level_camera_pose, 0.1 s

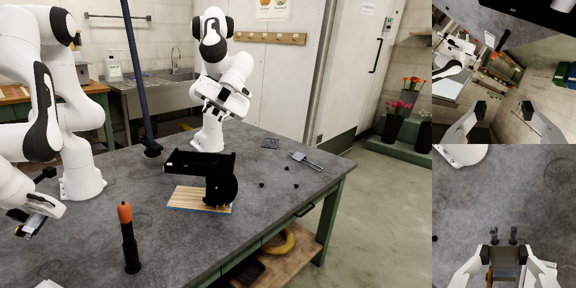R -499 489 605, 5 87 48, 96 8 -25, 37. L -5 263 850, -44 58 -68, 87 45 -18, 49. Camera 649, 1 41 91, 100 -2 0
R375622401505587548596508475037 L499566462456558432587545482049

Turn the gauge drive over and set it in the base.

R386616405513579560595508469000 L493562457444542428582543462049
